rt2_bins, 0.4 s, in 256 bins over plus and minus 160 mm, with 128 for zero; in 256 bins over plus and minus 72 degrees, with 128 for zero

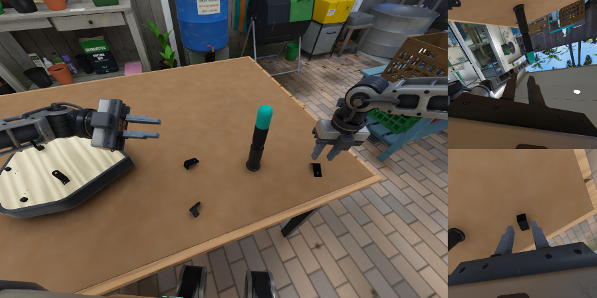R 457 -270 62, 0 0 -100, 0 -100 0, 35. L 402 188 196, 3 -100 -6, 87 0 50, 23. Base. Head 4 50. Camera 117 5 475, 64 4 -77, 7 -100 0

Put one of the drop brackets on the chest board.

0 129 128 122 128 127 130 173 128 128 128 128 128 128 203 128 128 128 128 128
